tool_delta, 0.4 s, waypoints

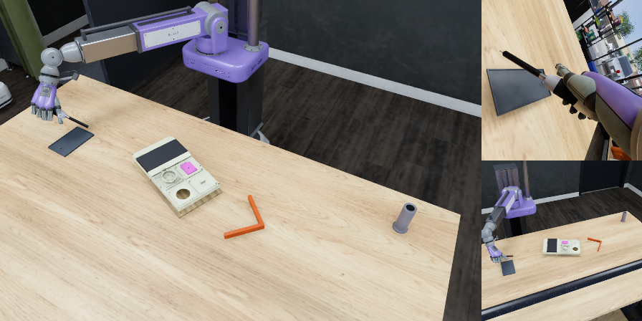R -716 931 1142, -26 97 -1, 5 1 -100, 0, tips 65 96 79, 21 44 87, 5 36 82, -11 33 77, -28 41 73. Base. Camera 1021, 1 71 71, 100 -1 0

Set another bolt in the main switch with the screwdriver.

R575602419483478469500t500500501i500499496m500499495r500499495l500500499
